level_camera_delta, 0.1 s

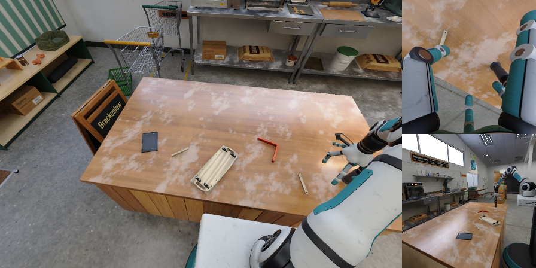R 650 731 388, 1 100 0, 90 0 -43, 113, tips 0 -69 146, 113 -37 129, 37 51 146, -37 51 146, -113 -37 129. Base. Camera 900, 0 78 62, 100 0 0

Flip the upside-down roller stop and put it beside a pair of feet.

R469540501500478500481t500508500i499500500m493490500r507490500l500500500 B500500500
